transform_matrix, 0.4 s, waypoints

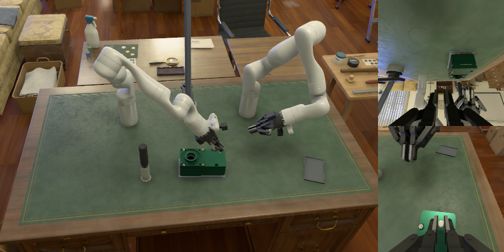R 447 84 175, 0 57 -82, 100 0 0, 11. L 362 264 183, -12 -84 -52, 99 -15 1, 10. Camera 1457 -208 1349, -70 10 -71, 12 99 2
right matrix: 0.004 1.000 0.003 0.447 0.819 -0.005 0.573 0.084 0.573 0.000 -0.819 0.175; gripper: 0.011
left matrix: 0.083 0.989 -0.125 0.362 0.515 -0.150 -0.844 0.264 -0.853 0.006 -0.521 0.183; gripper: 0.010

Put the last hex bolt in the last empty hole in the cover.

right matrix: 0.009 1.000 0.008 0.474 0.819 -0.012 0.574 0.068 0.574 0.002 -0.819 0.144; gripper: 0.000
left matrix: 0.233 0.949 -0.214 0.381 0.698 -0.316 -0.643 0.300 -0.677 0.001 -0.736 0.213
